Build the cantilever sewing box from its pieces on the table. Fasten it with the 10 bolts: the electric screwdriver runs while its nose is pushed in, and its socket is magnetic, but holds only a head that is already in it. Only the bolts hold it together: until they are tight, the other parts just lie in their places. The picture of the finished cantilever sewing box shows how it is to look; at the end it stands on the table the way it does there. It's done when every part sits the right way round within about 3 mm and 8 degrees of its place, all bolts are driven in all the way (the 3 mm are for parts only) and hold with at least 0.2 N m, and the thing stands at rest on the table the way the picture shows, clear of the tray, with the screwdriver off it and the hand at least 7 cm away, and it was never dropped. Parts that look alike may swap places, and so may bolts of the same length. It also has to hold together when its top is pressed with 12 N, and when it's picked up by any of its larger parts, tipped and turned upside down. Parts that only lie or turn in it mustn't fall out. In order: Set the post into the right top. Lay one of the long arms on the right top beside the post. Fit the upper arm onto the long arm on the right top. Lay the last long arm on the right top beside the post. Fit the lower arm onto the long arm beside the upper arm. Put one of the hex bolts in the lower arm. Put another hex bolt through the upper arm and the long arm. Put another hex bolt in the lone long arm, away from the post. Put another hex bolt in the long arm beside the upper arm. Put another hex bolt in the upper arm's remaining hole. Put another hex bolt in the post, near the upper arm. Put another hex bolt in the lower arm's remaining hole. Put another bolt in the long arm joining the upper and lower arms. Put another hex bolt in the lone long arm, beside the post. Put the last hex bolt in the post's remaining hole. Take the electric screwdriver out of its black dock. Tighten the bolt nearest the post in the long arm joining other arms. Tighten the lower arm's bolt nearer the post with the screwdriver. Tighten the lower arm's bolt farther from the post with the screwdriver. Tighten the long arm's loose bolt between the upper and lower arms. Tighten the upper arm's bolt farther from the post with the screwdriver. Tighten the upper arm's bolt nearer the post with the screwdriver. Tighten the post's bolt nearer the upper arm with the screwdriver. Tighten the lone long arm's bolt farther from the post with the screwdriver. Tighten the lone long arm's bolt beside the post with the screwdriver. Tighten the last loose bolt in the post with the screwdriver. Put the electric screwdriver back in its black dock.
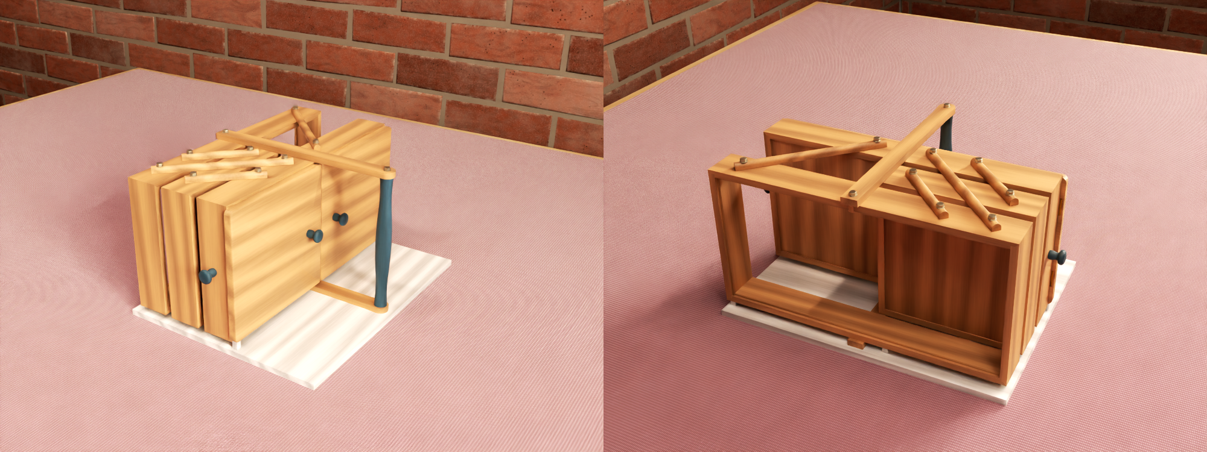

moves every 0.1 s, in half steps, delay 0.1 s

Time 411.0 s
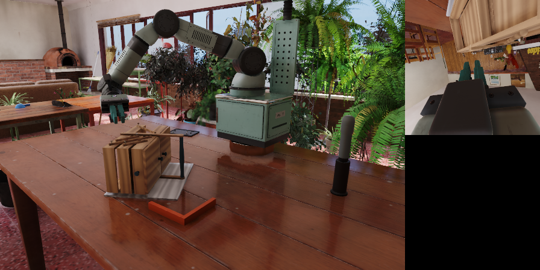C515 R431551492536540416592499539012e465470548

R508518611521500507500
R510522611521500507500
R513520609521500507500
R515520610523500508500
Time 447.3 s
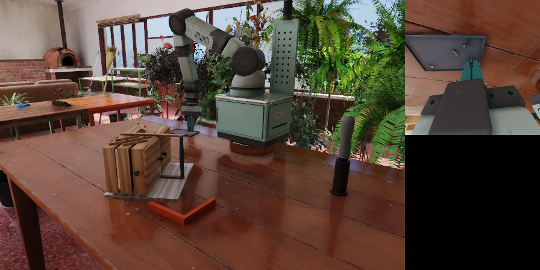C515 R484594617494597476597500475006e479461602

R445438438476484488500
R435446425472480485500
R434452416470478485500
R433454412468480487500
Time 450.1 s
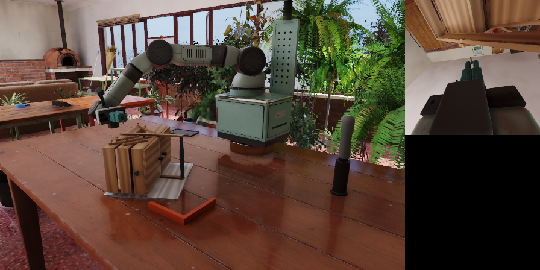C515 R434548483557492419581494558006e458499550

R500522498500500500500
R500512500
hold
hold
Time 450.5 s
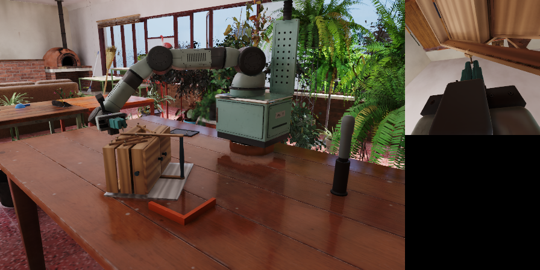C515 R434553482557491418581495558006e458504549

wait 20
R500502500
R502506500
R502508500
R500506500
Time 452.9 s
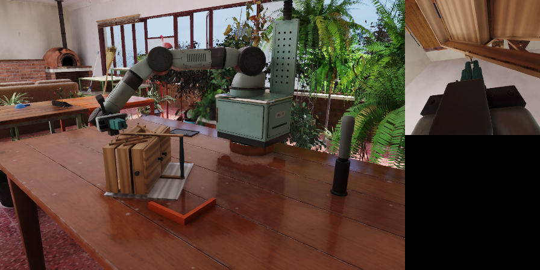C515 R435554482557491418581495558006e458504549

hold
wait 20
R498500500
R498498500
hold
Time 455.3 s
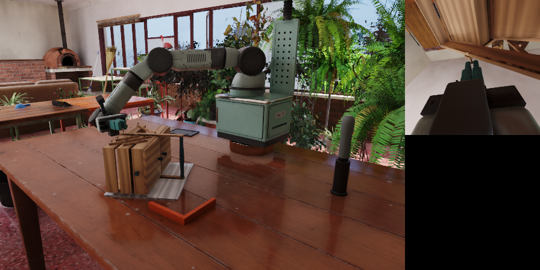C515 R435554482557491419581495558006e458505549

R500500500
R500504500
hold
R500504500
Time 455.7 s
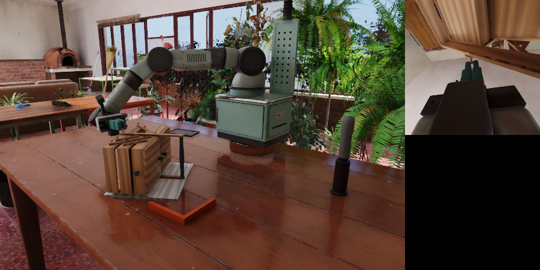C515 R434554482557491418581495558006e458505549

hold
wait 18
R500502498
R500498498
R500496498
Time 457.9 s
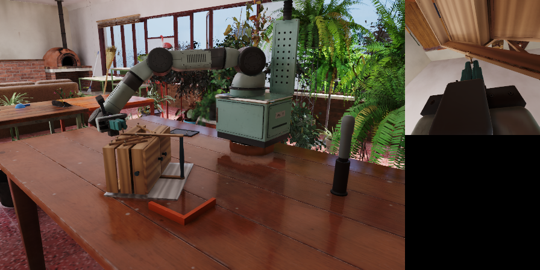C515 R434554482557491419581495558006e458505549

R500496500
hold
hold
hold
hold
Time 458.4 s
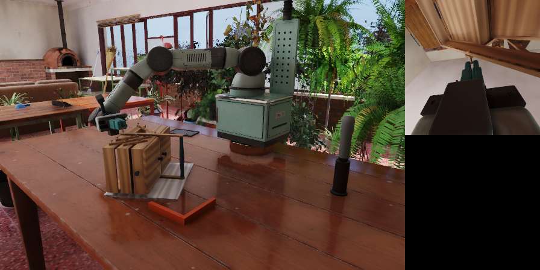C515 R434553482557491418581495558006e458504549

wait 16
R500496500
R500486500
R500472500
R500458500506500503500
R500450500513500508500
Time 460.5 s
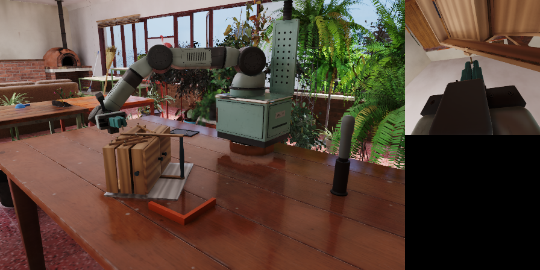C515 R435551482557491418582495558006e458501550

R500452502520500515500
R500460500525500518500
R500466500529500521500
R500472500531498521500
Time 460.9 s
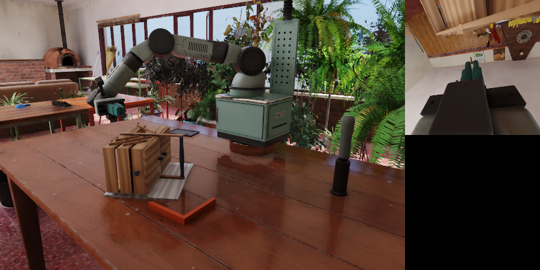C515 R434541482557506418582495557006e460485549

R498476502533498522500
R498478502533500522500
R497480504533500524500
R500480502533500524500
